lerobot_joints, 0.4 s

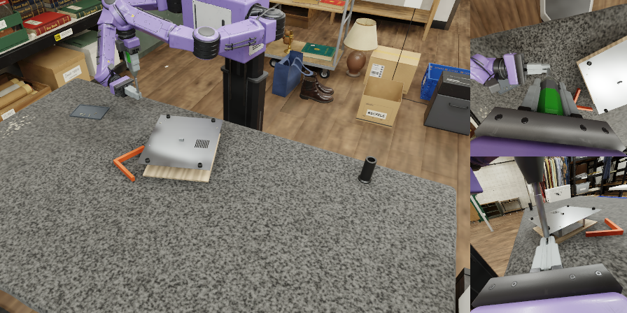R joints 86 63 47 95 36 -72 60, 423 -176 117, 0 99 -11, 100 0 0, 3. L joints 88 -13 101 68 -52 -125 115, 425 -168 256, -2 0 -100, 18 98 0, 33. Torso joints 759. Base. Camera 1252 941 919, -62 -45 -65, -60 80 1
{"right_j1.pos": 86.1, "right_j2.pos": 62.7, "right_j3.pos": 47.1, "right_j4.pos": 94.9, "right_j5.pos": 35.7, "right_j6.pos": -72.0, "right_j7.pos": 60.0, "right_grip.pos": 3, "left_j1.pos": 87.7, "left_j2.pos": -13.1, "left_j3.pos": 101.3, "left_j4.pos": 68.3, "left_j5.pos": -51.9, "left_j6.pos": -125.0, "left_j7.pos": 114.7, "left_grip.pos": 35, "t1.pos": 758.5, "forward.pos": 0.0, "left.pos": 0.0, "turn_left.pos": 0.0}

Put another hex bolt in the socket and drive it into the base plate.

{"right_j1.pos": 85.8, "right_j2.pos": 62.7, "right_j3.pos": 47.4, "right_j4.pos": 94.7, "right_j5.pos": 36.3, "right_j6.pos": -72.6, "right_j7.pos": 59.9, "right_grip.pos": 6, "left_j1.pos": 87.3, "left_j2.pos": -12.8, "left_j3.pos": 101.0, "left_j4.pos": 68.9, "left_j5.pos": -52.5, "left_j6.pos": -124.5, "left_j7.pos": 114.6, "left_grip.pos": 25, "t1.pos": 758.6, "forward.pos": -0.1, "left.pos": 0.0, "turn_left.pos": 0.0}
